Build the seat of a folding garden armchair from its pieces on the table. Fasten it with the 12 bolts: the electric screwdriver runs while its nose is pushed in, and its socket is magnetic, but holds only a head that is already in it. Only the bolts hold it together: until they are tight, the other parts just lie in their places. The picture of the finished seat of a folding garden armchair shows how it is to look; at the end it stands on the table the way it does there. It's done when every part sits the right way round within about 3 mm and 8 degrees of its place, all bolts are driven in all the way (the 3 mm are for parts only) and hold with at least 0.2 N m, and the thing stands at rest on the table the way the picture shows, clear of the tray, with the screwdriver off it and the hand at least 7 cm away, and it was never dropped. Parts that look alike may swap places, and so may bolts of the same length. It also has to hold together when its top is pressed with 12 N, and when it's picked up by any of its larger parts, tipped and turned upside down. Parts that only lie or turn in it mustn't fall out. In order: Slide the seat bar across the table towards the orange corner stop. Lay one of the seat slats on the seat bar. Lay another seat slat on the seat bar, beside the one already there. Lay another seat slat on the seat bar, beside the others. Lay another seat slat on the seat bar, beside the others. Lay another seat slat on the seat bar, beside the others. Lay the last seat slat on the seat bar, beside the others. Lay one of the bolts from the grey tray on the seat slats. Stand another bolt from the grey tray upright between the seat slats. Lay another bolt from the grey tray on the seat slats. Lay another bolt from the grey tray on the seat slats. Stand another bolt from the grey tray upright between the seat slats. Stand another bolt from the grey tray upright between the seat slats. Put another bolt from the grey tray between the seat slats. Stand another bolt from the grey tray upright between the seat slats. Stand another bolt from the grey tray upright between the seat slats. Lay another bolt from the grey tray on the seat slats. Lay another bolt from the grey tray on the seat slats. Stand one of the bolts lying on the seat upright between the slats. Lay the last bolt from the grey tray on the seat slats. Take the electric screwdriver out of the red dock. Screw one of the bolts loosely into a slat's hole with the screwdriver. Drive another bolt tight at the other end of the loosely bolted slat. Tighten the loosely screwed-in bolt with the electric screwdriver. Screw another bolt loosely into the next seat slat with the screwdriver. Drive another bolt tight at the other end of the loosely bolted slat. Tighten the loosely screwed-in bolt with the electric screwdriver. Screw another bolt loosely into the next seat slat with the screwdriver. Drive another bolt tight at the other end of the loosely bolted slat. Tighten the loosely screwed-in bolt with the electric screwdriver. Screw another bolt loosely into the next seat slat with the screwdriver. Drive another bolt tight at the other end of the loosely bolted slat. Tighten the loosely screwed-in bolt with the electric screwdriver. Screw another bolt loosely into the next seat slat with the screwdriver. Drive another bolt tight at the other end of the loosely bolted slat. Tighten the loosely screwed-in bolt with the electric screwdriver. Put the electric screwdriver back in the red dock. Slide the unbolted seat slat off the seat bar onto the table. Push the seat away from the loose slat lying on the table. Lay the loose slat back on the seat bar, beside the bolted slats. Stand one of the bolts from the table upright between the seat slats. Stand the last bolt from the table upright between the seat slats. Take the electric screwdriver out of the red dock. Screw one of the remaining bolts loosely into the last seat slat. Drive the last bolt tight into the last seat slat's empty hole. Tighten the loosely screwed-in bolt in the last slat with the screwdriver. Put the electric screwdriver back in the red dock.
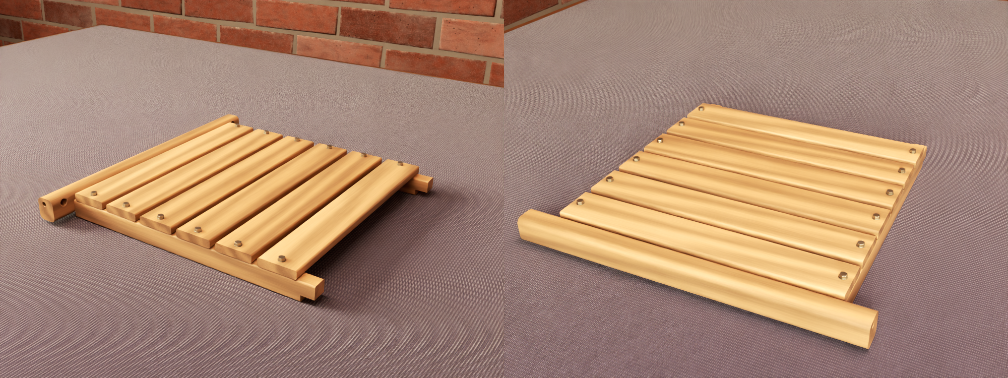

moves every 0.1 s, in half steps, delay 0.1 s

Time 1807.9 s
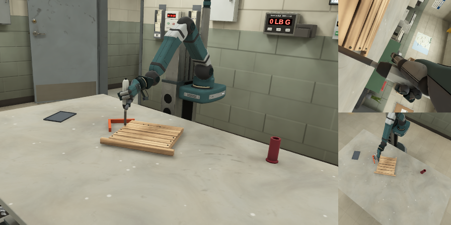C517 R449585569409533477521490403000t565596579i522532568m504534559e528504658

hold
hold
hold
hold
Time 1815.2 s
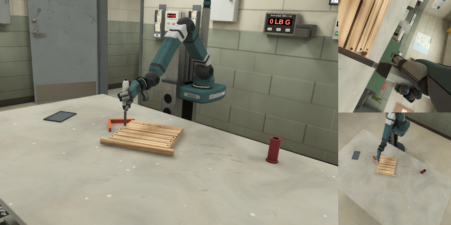C517 R449586569409534477521489403000t565596579i521532568m504534559e528505657

hold
hold
hold
hold
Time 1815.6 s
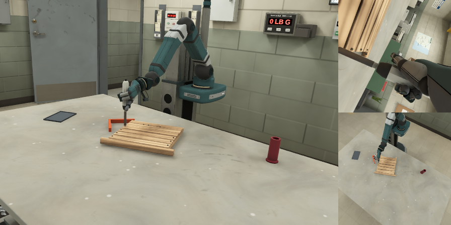C517 R449586569409534477521490403000t565596579i521532568m504534559e528505657

R500506502
hold
hold
hold
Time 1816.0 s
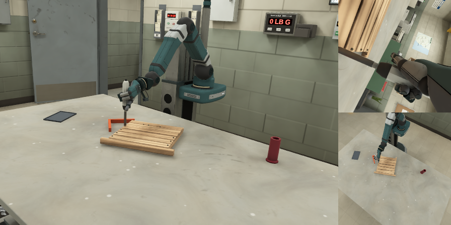C517 R449586569409534477521490403000t565596579i521532568m504534559e528505657

R500508500
hold
R500508500
hold
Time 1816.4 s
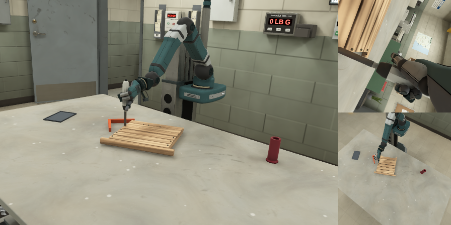C517 R449586569409534477521490403000t565596579i521532568m504534559e527505657

R500508502
hold
hold
R498506500
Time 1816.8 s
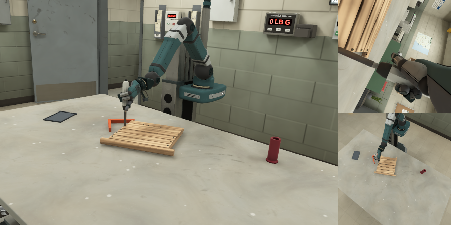C517 R449587569409534477521490403000t565596579i521532568m504534559e527505657

hold
hold
R500506502
hold
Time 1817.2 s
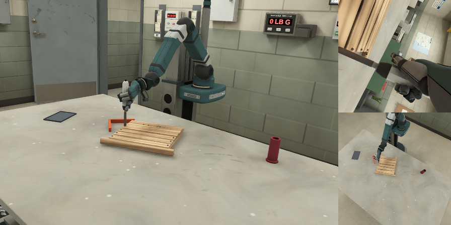C517 R449587569409534477521490403000t565596579i521532568m504534559e527505657

R500508502
R500506502
R500500502
R500496502
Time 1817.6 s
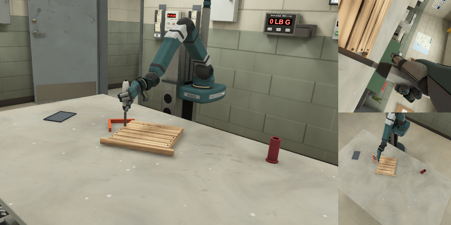C517 R449587569409534477521490403000t565596579i521532568m504534559e527505657

R500496502
hold
hold
R500498500
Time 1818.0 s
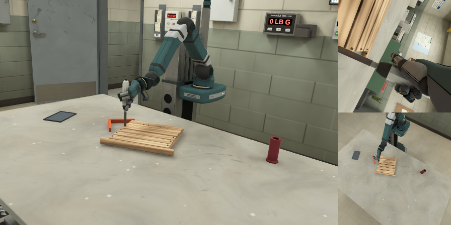C517 R449586569409534477521490403000t565596579i521532568m504533559e528504658

hold
hold
hold
hold
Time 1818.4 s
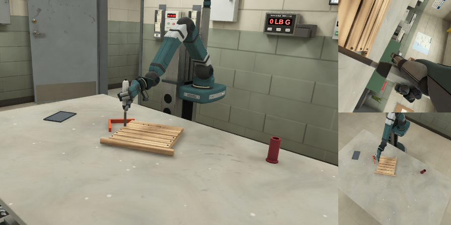C517 R449586569409534477520490403000t565596579i521532568m504533559e528504658

hold
hold
hold
hold
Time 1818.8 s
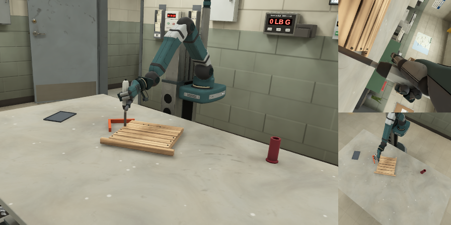C517 R449586569409533477520490403000t565596579i521532568m504533559e528504658

hold
hold
hold
hold
hold
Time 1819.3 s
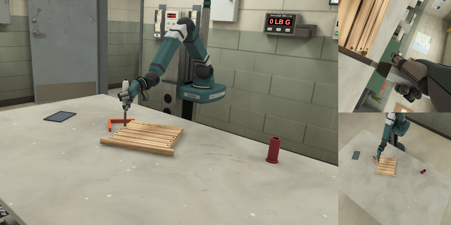C517 R449586569409533477520490403000t565596579i521532568m504533559e528504658

hold
hold
hold
hold
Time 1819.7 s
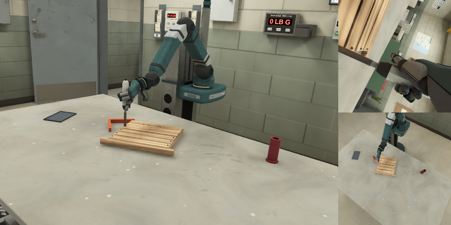C517 R449586569409533477520490403000t565596579i522532568m504533559e528504657

hold
hold
hold
hold
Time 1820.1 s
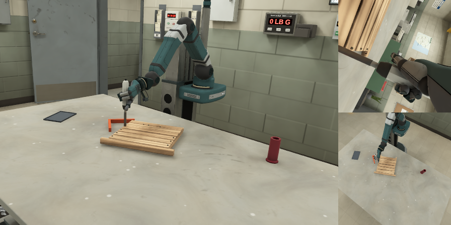C517 R449586569409533477520490403000t565596579i522532568m504533559e528504657

hold
hold
hold
hold
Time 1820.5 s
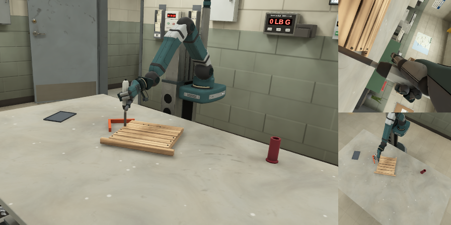C517 R449586569409533477520490403000t565596579i522532568m504533559e528504657

hold
hold
hold
hold
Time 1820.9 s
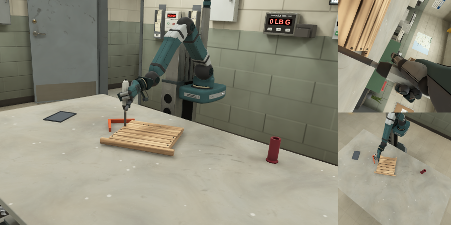C517 R449586569409533477520490403000t565596579i522532568m504534559e528504657

hold
hold
hold
hold
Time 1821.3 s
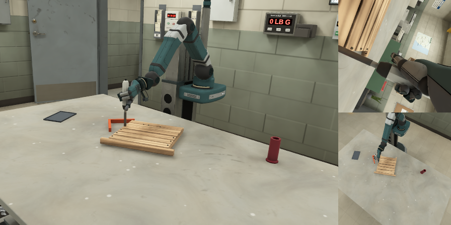C517 R449586569409533477520490403000t565596579i522532568m504533559e528504657

hold
hold
hold
hold
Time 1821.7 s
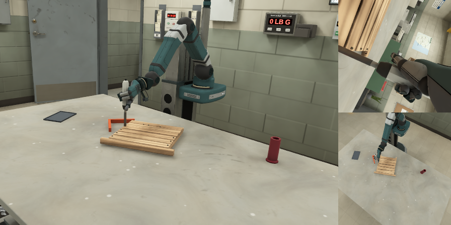C517 R449586569409533477520490403000t565596579i522532568m504533559e528504657

hold
hold
hold
hold
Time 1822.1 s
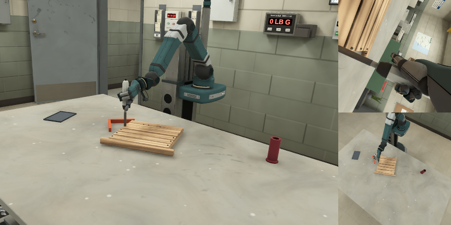C517 R449586569409533477520490403000t565596579i522532568m504533559e528504657

hold
hold
hold
hold
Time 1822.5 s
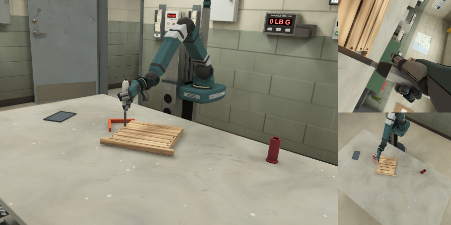C517 R449586569409533477520490403000t565596579i522532568m504533559e528504657

hold
hold
hold
hold
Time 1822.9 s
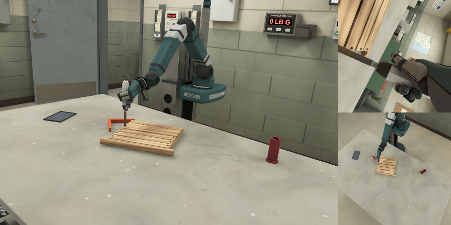C517 R449586569409533477520490403000t565596579i522532568m504533559e528504657

hold
hold
hold
hold
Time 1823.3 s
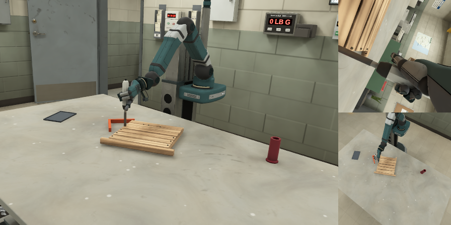C517 R449586569409533477520490403000t565596579i522532568m504533559e528504657

hold
hold
hold
hold
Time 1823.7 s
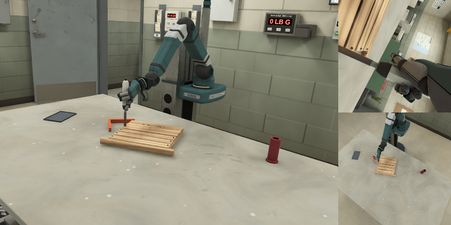C517 R449586569409533477520490403000t565596579i521532568m504533559e528504657

hold
hold
hold
hold
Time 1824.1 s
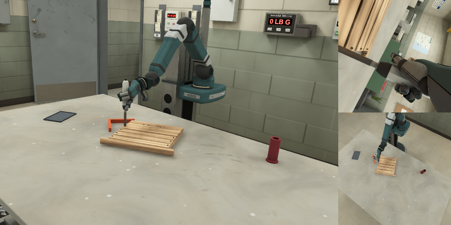C517 R449586569409533477520490403000t565596579i521532568m504533559e528504657

hold
hold
hold
hold
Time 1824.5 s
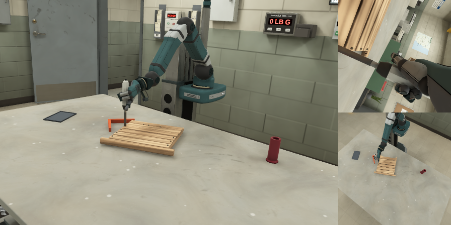C517 R449586569409533477520490403000t565596579i522532568m504533559e528504657

hold
hold
hold
hold
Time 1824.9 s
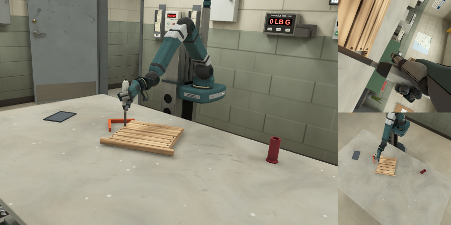C517 R449586569409533477520490403000t565596579i522532568m504533559e528504657

hold
hold
hold
hold
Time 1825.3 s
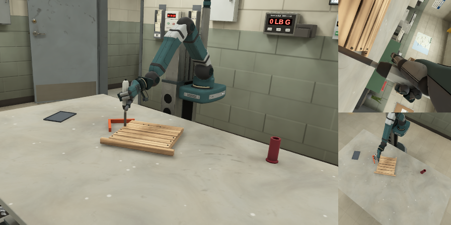C517 R449586569409533477520490403000t565596579i521532568m504533559e528504657

hold
hold
hold
hold
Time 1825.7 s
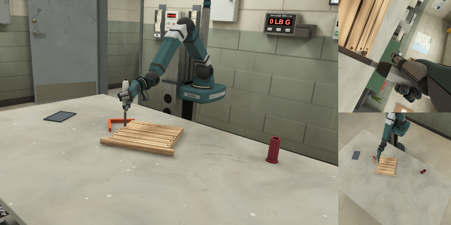C517 R449586569409533477520490403000t565596579i522532568m504533559e528504657

hold
hold
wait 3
R504500496504498500500
R512500482514492508500
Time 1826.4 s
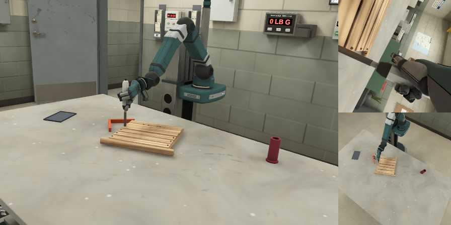C517 R449586569409533477520490403000t565596579i522532568m504533559e528504657

R522500470524488514500
R528502462528484516500
R528504462530484516500
R528508462530482516500
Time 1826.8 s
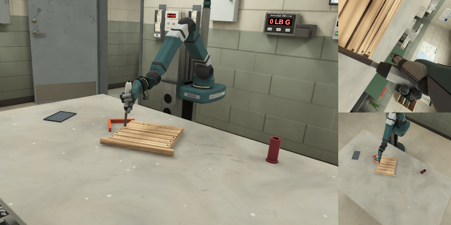C517 R453586563408528474529508405000t565596579i521532568m504533559e530505655

R528512462532482516500
R526514466532482514500
R524516468532482512500
R522514470530482510500
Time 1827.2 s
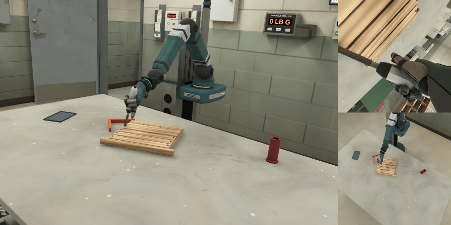C517 R458587556408524469538530412000t565596579i521532568m504533559e531506653

R518508476524486506500
R510490492508496500500
R504470510492504496500
R500462524478512492500
